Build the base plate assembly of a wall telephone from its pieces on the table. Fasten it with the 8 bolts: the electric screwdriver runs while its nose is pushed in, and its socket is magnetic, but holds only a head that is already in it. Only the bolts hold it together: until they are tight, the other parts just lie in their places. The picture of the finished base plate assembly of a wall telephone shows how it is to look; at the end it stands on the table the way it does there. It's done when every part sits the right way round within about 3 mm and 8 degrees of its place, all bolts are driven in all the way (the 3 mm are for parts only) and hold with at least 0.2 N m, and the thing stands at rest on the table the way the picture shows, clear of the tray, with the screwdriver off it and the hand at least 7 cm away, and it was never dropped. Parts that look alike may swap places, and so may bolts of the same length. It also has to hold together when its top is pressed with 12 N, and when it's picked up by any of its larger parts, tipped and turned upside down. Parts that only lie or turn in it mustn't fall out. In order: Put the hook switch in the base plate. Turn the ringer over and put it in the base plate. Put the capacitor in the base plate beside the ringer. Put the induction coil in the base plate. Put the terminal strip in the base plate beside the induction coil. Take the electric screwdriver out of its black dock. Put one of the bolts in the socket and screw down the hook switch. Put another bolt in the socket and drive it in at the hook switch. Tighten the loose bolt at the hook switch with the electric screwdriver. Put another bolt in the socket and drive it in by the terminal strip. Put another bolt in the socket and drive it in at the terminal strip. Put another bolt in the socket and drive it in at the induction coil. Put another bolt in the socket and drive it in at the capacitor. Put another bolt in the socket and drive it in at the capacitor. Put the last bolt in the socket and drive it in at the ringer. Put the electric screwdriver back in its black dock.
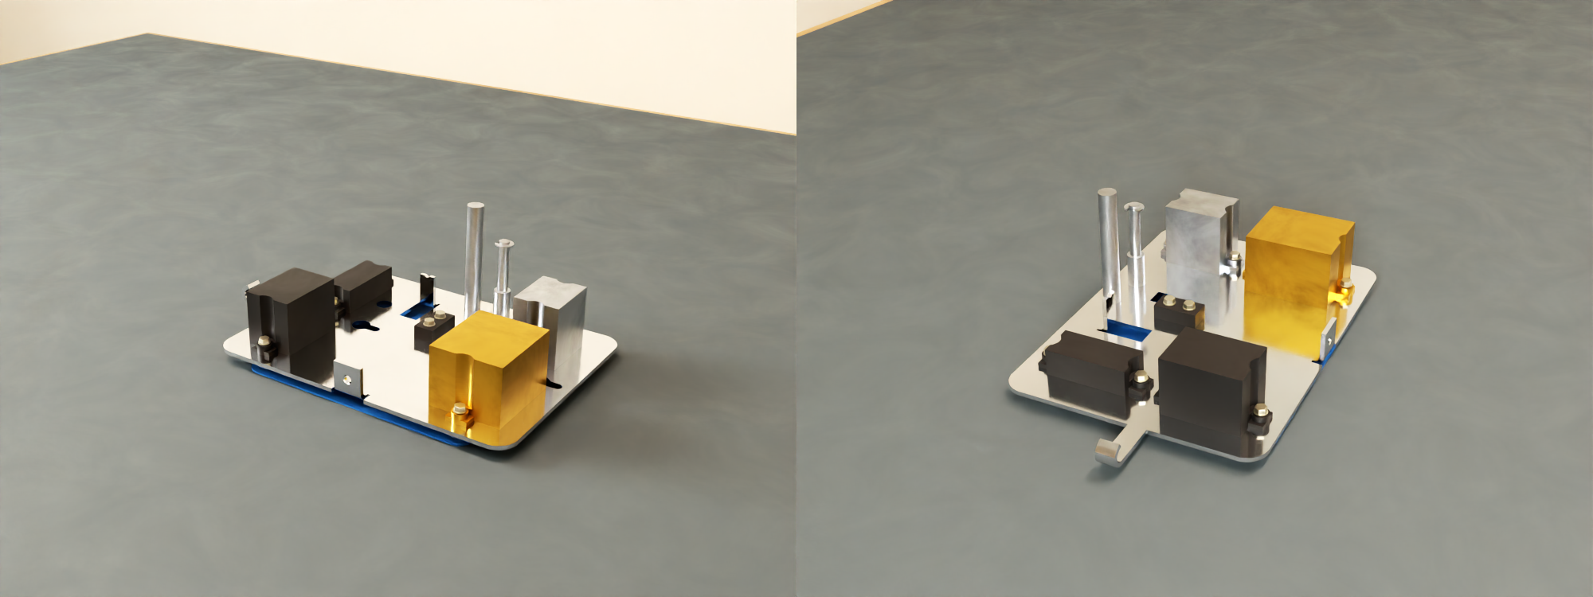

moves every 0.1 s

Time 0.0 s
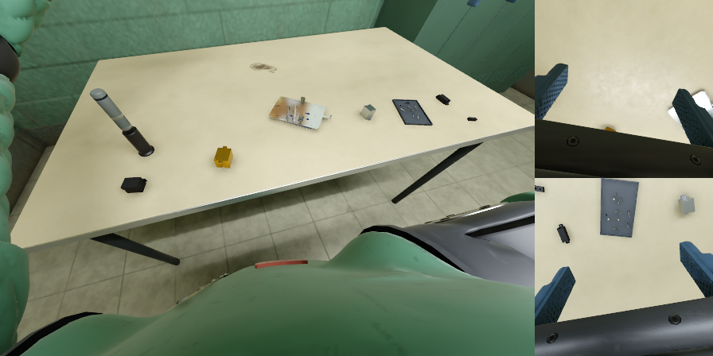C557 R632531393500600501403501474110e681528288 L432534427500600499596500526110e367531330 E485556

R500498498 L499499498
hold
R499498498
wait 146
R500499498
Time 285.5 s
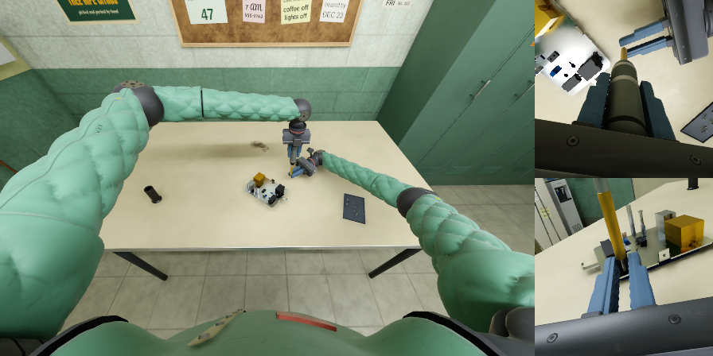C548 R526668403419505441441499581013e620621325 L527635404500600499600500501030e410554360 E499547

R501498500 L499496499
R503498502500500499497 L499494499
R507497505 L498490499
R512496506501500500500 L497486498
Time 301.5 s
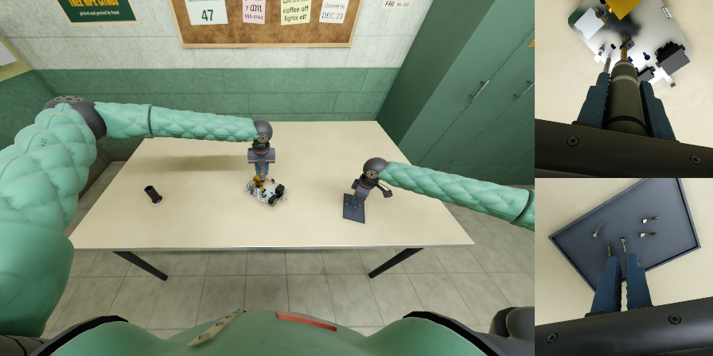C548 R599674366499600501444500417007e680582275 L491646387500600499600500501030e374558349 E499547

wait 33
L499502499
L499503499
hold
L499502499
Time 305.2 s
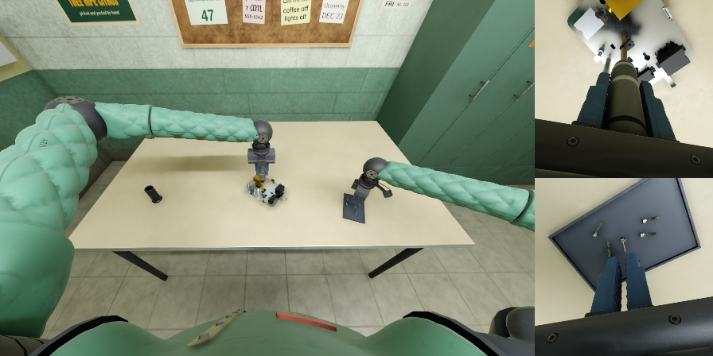C548 R599674367499600501444500417007e680583275 L491646387500600499600500501030e375558349 E499547

L499503499
hold
hold
L499503499
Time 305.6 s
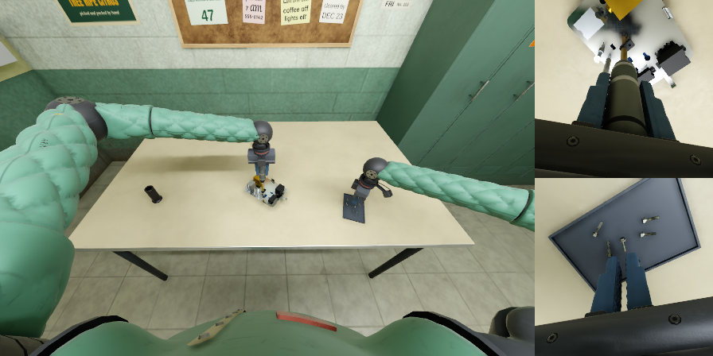C548 R599674367499600501444500417007e680583275 L491646387500600499600500501030e375559349 E499547

hold
hold
L499503499
hold
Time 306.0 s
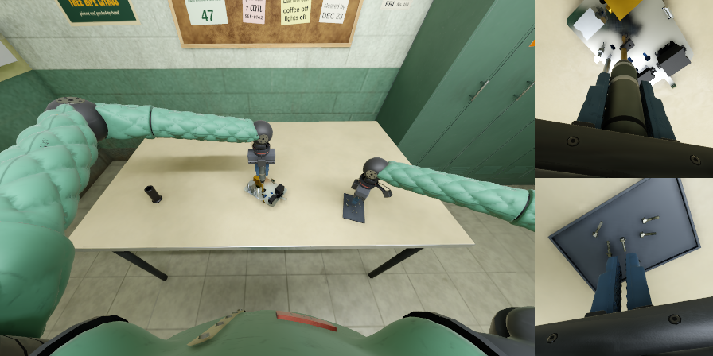C548 R599674367499600501444500417007e680583275 L491647387500600499600500501030e375559349 E499547

L499503499
L499503499
hold
L499503499
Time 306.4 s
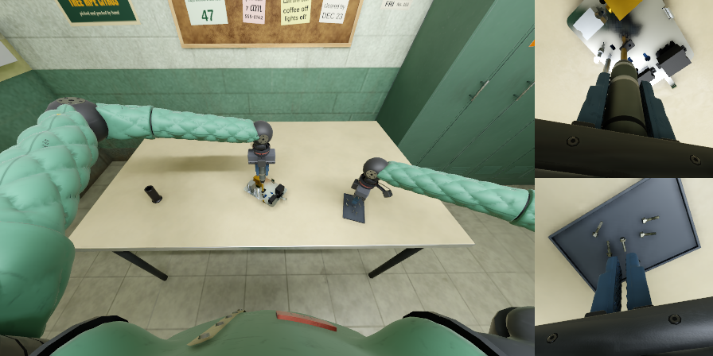C548 R599674367499600501444500417007e680583275 L491647387500600499600500501030e375559349 E499547

L499504499
hold
hold
hold
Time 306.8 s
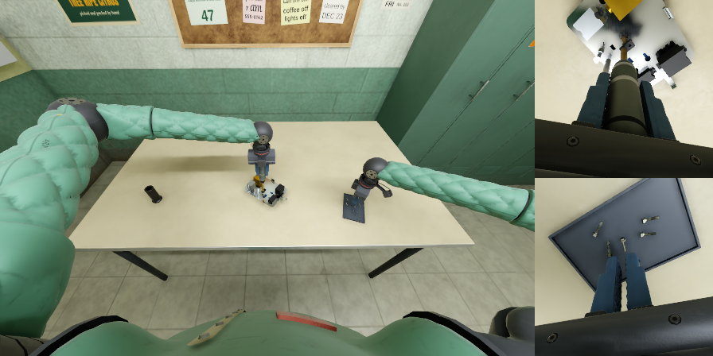C548 R599674367499600501444500417007e680583275 L491647387500600499600500501030e375559349 E499547

hold
hold
hold
hold
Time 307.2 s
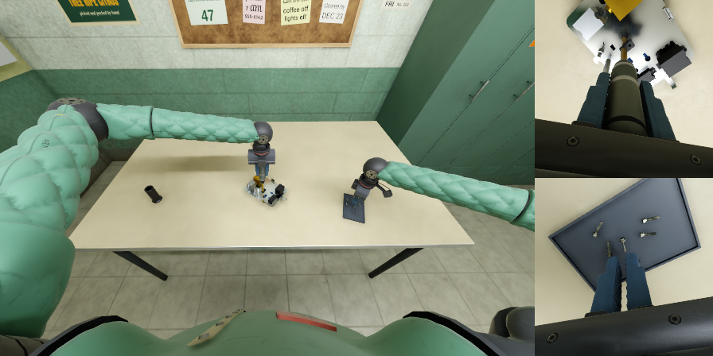C548 R599674367499600501444500417007e680583275 L491647387500600499600500501030e375559349 E499547

Le494595481
hold
hold
hold
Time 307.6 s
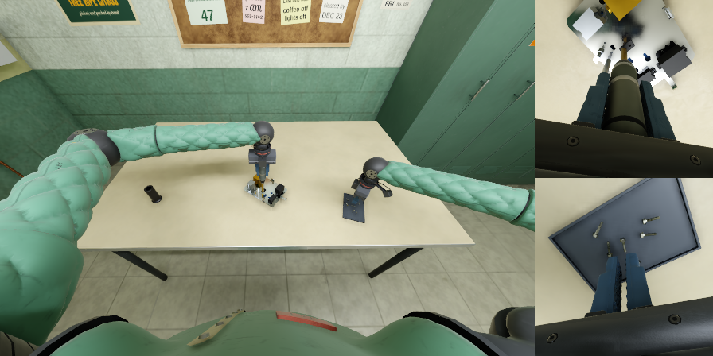C548 R599673367499600501444500417007e680582275 L491647387499600499600501501030e373581345 E499547

hold
hold
L500500499
L499498499
